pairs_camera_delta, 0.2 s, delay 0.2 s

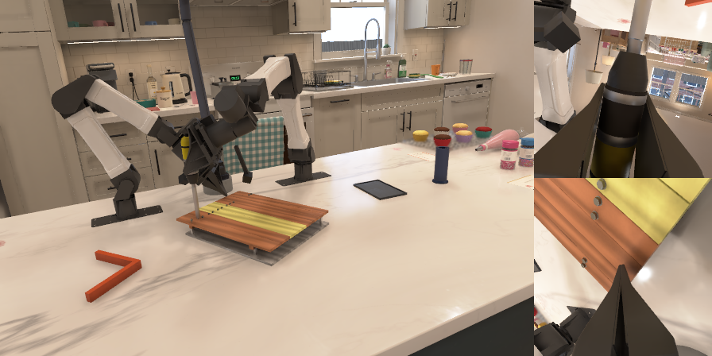R -124 44 1077, 71 68 20, -71 67 22, 0. L -189 -22 905, -89 42 17, -3 31 -95, 32. Camera 412, -7 -95 -30

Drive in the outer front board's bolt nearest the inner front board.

R: position x=+0 y=+0 z=+0 | L: position x=+0 y=+0 z=+0 grip=-10
